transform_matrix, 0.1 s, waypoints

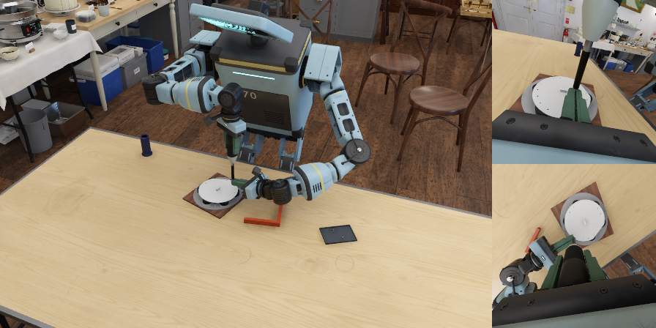R 416 15 235, 0 0 -100, -50 -87 0, 38. L 418 26 83, -25 -94 -23, -97 26 -1, 1. Base. Camera 1605 540 1090, -76 -30 -58, -37 93 0
right matrix: 0.865 -0.501 0.001 0.416 -0.501 -0.865 -0.003 0.015 0.002 0.003 -1.000 0.235; gripper: 0.038
left matrix: -0.069 -0.967 -0.247 0.418 -0.224 0.256 -0.940 0.026 0.972 -0.009 -0.234 0.083; gripper: 0.001
base: 0.000 0.000 0.000

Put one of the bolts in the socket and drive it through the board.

right matrix: 0.997 -0.078 -0.002 0.417 -0.078 -0.997 -0.005 0.016 -0.002 0.005 -1.000 0.235; gripper: 0.020
left matrix: -0.081 -0.966 -0.244 0.419 -0.220 0.256 -0.941 0.026 0.972 -0.022 -0.233 0.083; gripper: 0.000
